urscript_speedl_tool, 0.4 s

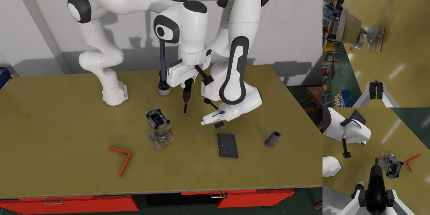R 89 458 548, 0 100 0, -78 0 -62, 33. L 191 722 538, -76 65 -1, 53 64 56, 2. Camera 884, -3 74 67, 100 4 0

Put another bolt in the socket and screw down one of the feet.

speedl(in_tool([0.001, -0.001, 0.002, -0.01, -0.01, 0.30]), a=5) # right
rq_move(254) # right
speedl(in_tool([0.051, -0.047, 0.035, 0.37, 0.36, -0.94]), a=5) # left
rq_move(254) # left
